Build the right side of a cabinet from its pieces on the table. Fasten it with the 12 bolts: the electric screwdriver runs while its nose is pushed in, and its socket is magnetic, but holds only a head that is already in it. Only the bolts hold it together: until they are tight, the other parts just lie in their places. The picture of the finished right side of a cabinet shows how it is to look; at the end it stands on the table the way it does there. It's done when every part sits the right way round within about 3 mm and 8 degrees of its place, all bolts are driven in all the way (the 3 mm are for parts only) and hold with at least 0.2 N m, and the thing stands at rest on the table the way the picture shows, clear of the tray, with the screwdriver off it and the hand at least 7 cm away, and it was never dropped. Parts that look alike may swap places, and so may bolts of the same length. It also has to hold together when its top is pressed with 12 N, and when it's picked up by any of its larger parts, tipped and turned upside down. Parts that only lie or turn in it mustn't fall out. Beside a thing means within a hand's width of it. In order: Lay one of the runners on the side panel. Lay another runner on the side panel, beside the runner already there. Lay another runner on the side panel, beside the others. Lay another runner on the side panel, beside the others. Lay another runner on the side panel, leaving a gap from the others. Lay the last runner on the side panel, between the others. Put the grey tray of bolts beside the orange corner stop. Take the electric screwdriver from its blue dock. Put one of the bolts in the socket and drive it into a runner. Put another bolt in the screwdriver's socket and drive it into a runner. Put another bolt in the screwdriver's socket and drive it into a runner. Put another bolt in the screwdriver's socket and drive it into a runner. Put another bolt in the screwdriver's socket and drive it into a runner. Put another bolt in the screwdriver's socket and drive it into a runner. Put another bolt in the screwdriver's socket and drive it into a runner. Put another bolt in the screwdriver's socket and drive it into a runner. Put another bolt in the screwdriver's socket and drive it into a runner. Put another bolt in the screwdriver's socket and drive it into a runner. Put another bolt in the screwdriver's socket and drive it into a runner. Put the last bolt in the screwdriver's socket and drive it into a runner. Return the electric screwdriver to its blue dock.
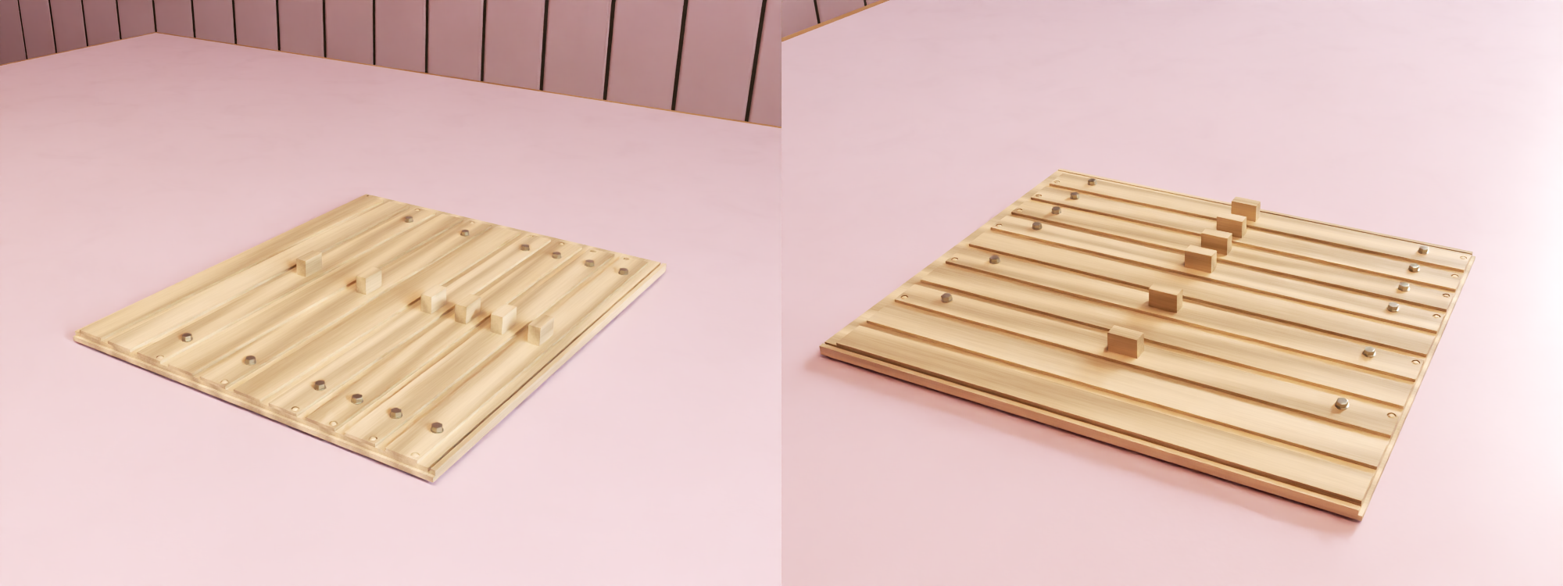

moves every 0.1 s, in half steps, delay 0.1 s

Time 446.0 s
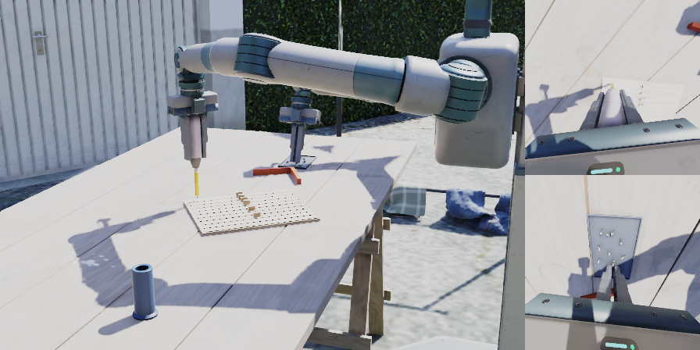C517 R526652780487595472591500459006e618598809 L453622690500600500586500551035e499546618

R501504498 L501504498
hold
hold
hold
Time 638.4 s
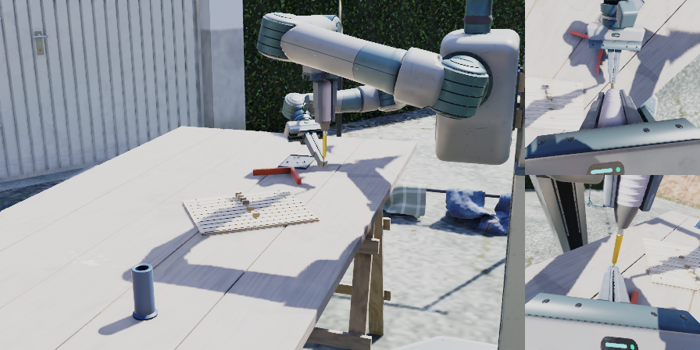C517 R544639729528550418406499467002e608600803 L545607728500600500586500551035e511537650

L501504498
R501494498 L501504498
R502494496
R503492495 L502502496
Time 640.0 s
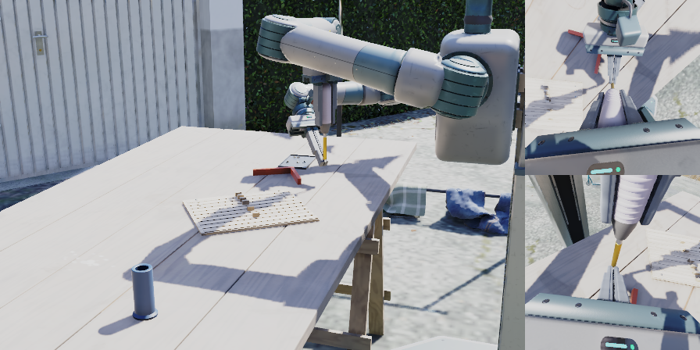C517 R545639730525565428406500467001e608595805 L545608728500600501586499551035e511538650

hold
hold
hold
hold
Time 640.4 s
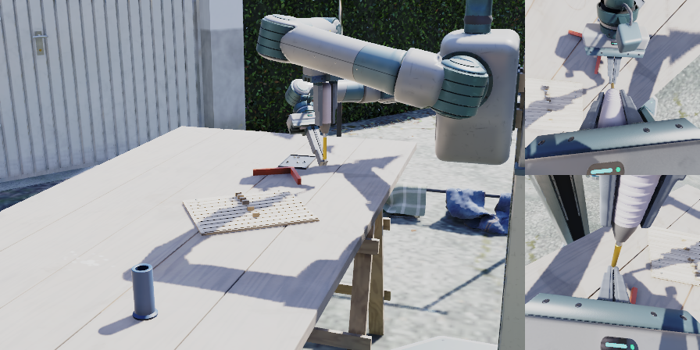C517 R545639730524567430406499467001e608594806 L545608728500600501586499551035e511538650

hold
hold
hold
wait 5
L501496498
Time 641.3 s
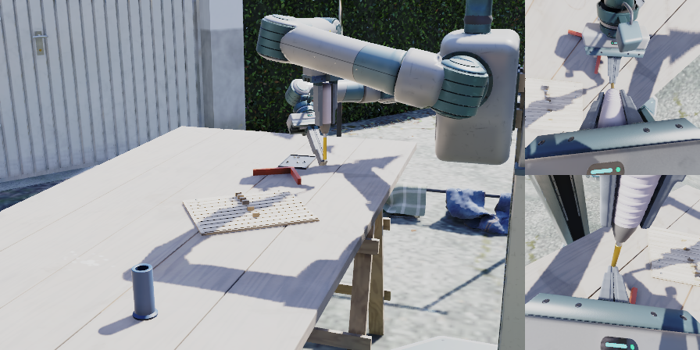C517 R544639730524567430406499467000e608594806 L545608728500600501586499551035e511538650

L501492498
hold
R501498498
hold
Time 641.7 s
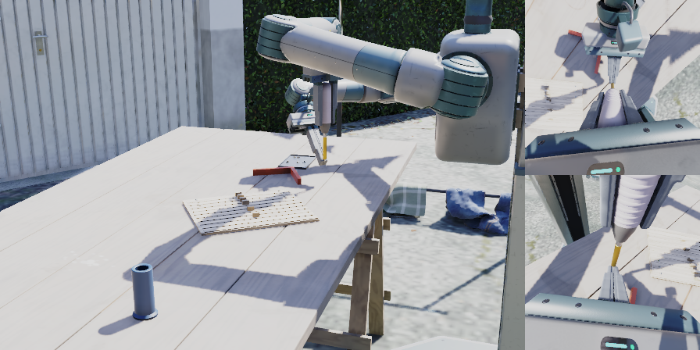C517 R544639730524567430406499467000e608594806 L545608728500600501586499551035e511538650

hold
hold
hold
hold
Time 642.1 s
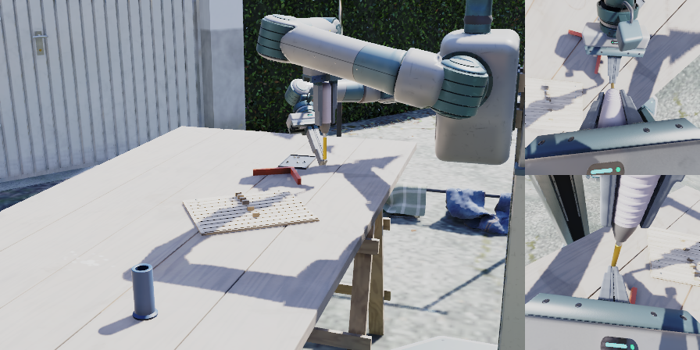C517 R544639730524567430406499467000e608594806 L545608728500600501586499551035e511538650

hold
hold
R502500496501500498514
R502500496501500498510
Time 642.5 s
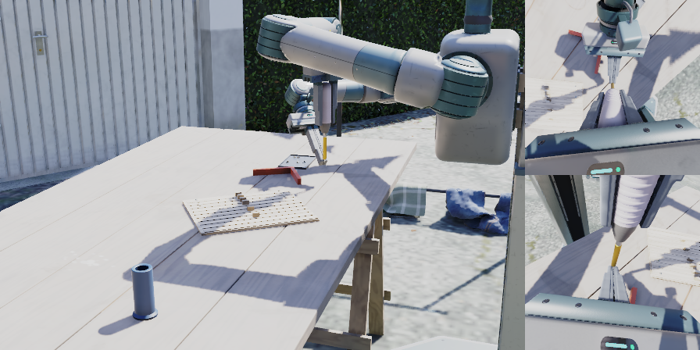C517 R544639730524567430406499467000e608594806 L545608728500600501586500551035e511538650

hold
R501498498
hold
hold
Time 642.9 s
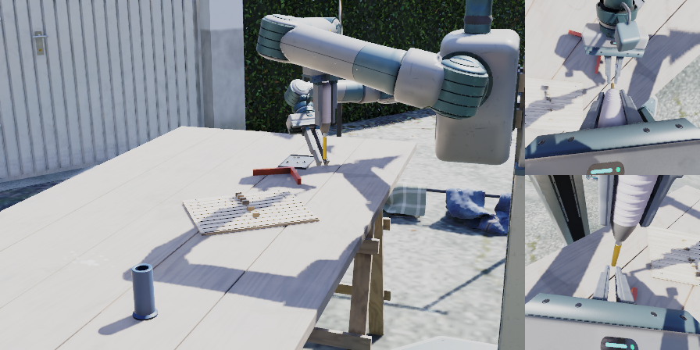C517 R544639730525567430406500467010e608594805 L545608728500600501586499551035e511538650

hold
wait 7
L502494496
L502492496
L502488496
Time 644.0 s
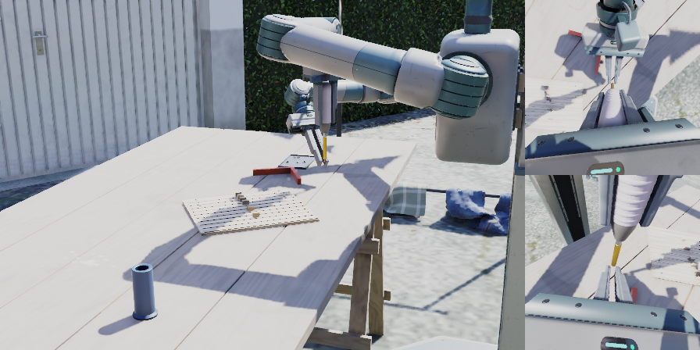C517 R544639730525567430406500467010e608594806 L545608728500600501586499551035e511538650

L502484496
L501482498
L501480498
L501480498
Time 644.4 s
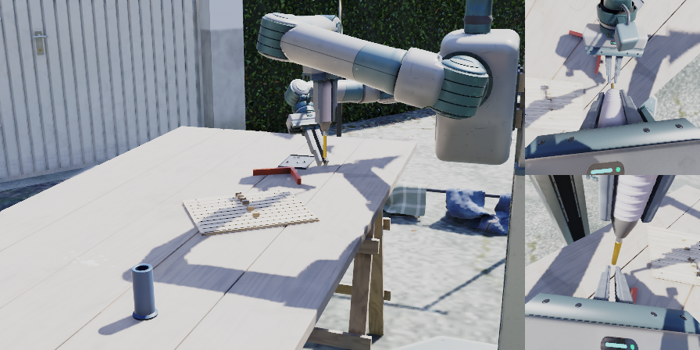C517 R544639730525567430406500467010e608594806 L545606728500600501586499551035e511537650

L502482496
L502486496
hold
hold
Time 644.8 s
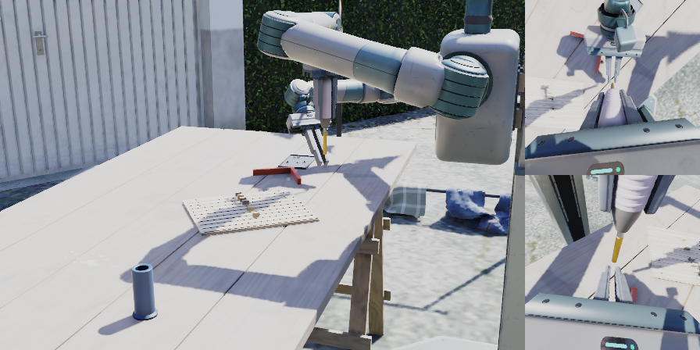C517 R544639730525567430406500467010e608594806 L545604728500600501586499551035e512535650

hold
hold
hold
hold
hold
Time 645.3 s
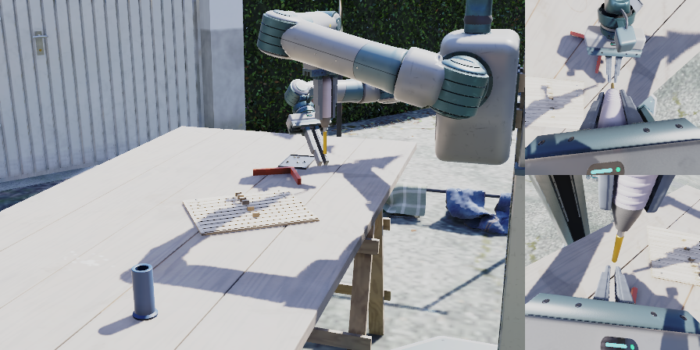C517 R544639730525567430406500467010e608594806 L545604728500600501586499551035e512535650

hold
hold
hold
hold
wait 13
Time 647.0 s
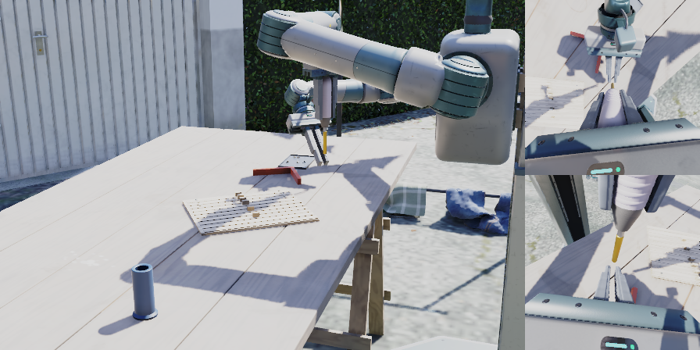C517 R544639730525567430406500467010e608594806 L545604728500600501586499551035e512535650

hold
hold
hold
hold
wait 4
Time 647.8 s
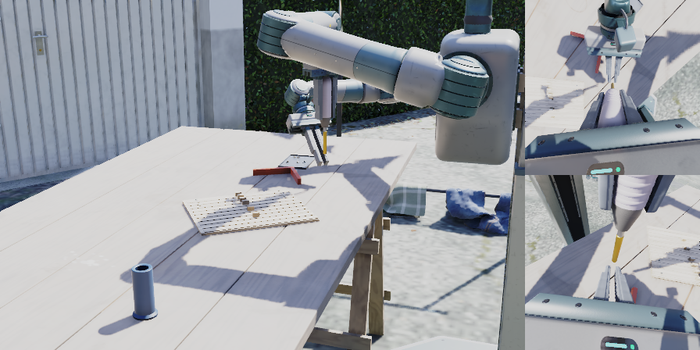C517 R544639730525567430406500467010e608594806 L545604728500600501586499551035e512535650

hold
hold
hold
hold
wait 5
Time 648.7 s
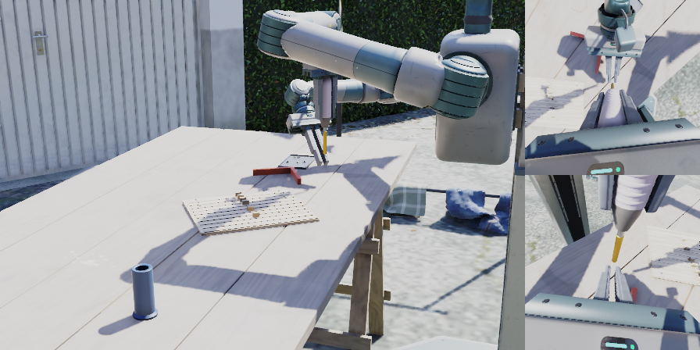C517 R544639730525567430406500467010e608594806 L545604728500600501586499551035e512535650

hold
hold
hold
hold
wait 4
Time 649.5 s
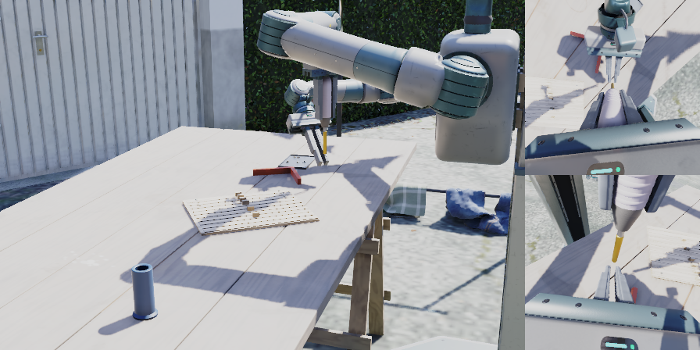C517 R544639730525567430406500467010e608594806 L545604728500600501586499551035e512535650

hold
hold
hold
hold
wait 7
